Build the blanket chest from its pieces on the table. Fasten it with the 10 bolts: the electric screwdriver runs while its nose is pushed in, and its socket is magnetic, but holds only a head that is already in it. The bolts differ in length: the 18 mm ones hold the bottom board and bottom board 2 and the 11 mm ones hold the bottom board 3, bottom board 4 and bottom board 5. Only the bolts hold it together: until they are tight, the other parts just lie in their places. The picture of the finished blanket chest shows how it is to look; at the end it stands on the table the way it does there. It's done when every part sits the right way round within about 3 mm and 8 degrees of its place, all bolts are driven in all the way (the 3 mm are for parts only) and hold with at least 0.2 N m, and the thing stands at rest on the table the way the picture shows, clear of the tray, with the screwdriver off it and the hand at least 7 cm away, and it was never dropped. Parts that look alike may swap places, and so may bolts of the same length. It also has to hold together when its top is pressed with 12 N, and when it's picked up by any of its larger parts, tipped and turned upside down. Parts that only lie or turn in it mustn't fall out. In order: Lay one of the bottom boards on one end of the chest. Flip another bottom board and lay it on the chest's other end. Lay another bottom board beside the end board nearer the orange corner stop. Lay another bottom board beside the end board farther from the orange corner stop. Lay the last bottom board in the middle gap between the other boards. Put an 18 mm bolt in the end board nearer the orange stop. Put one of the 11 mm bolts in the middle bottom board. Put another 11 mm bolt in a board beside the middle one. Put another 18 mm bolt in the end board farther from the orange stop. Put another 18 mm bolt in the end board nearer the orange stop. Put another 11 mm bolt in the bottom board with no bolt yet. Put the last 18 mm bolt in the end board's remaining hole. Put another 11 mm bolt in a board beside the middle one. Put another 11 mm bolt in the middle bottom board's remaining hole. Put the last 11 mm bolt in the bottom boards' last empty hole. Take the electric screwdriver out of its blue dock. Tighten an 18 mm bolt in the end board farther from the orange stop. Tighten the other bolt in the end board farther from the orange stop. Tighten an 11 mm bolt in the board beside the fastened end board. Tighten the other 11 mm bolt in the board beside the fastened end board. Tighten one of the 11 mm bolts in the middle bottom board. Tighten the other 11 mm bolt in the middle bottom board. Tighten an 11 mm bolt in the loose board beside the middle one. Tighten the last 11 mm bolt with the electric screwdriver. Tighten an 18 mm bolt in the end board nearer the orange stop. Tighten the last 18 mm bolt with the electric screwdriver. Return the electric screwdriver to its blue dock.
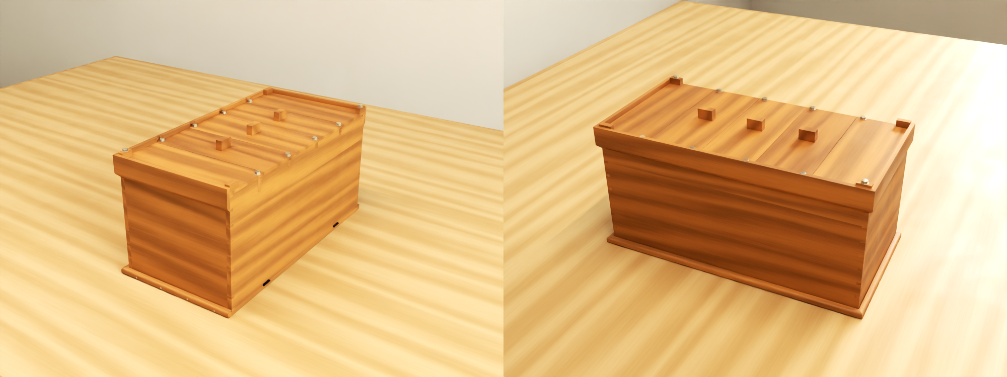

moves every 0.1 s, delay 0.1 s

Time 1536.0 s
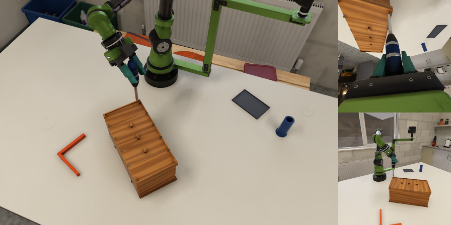C555 R475673409551579465558499581038e500619484

R503503501
R502503501
R501502501
R501501500
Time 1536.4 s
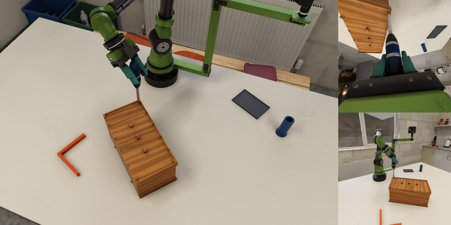C555 R476675409551579465558499581038e501619485

R500501500
hold
R500501500
R500502500
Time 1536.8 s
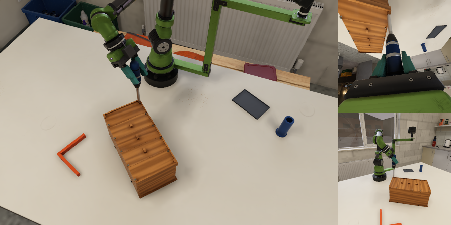C555 R476675409551579465558499581038e501619485

R500503500
R500504500
R500505500
R501505500
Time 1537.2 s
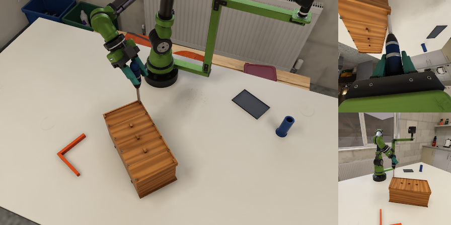C555 R476676409551579465558499581038e501619485

hold
R500504500
hold
hold
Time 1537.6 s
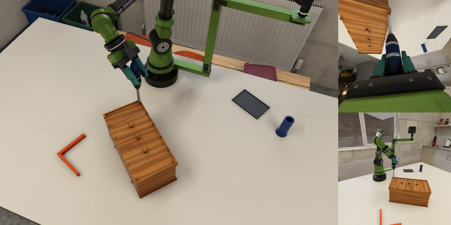C555 R476676409551579465558499581038e501619485

R501503500
hold
hold
hold
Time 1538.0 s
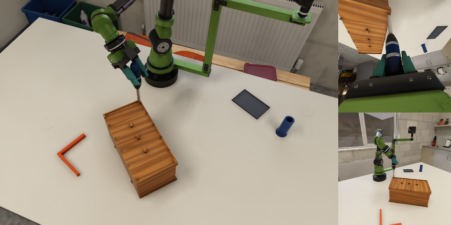C555 R476676409550579465558499581038e501619485

R500503500
hold
hold
hold
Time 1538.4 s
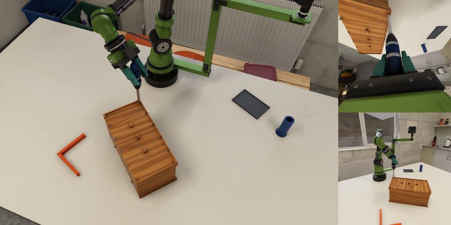C555 R476677409551579465558499581038e501619485

hold
hold
R500503500
hold
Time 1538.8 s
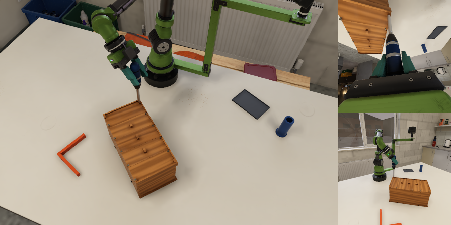C555 R476677409551579465558499581038e501619485

hold
hold
R500503500
hold
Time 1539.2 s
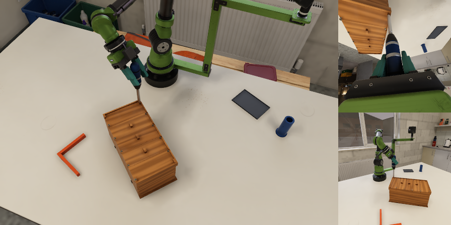C555 R476677409551579465558499581038e501619484

R501503500
hold
R500503500
R500503500
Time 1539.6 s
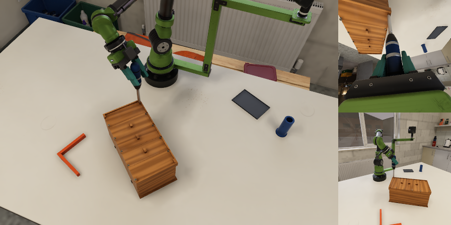C555 R476677409550579465558499581038e501619485

hold
hold
hold
R500503500
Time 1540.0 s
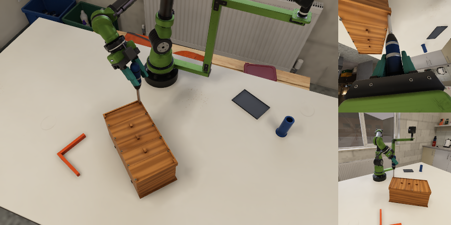C555 R476677409551579465558499581038e501619485

hold
hold
R501503500
hold
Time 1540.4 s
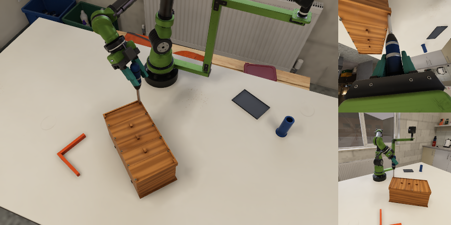C555 R476677409551579465558499581038e501619484

hold
hold
R500503500
hold
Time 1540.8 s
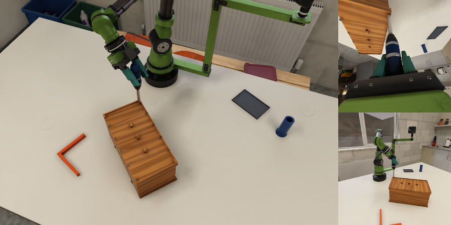C555 R476677409550579465558499581038e501619485

hold
hold
R501503500
hold
